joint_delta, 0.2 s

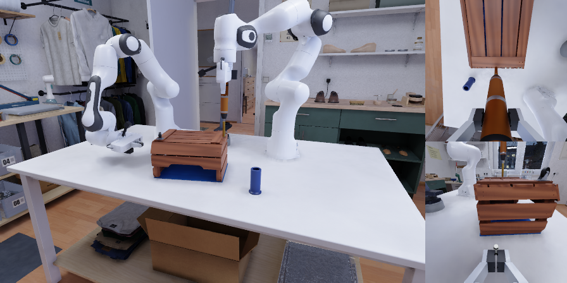R joints -24 31 8 138 61 85 12, 419 -270 94, -17 98 -12, 98 17 0, 2. L joints 41 -32 -8 145 -4 65 -41, 381 154 366, 2 -2 -100, -97 -23 -1, 31. Camera 1372 523 468, -88 -38 -29, -39 92 -1

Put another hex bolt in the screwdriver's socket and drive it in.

R500500500500500500500501 L500501500507500491500469
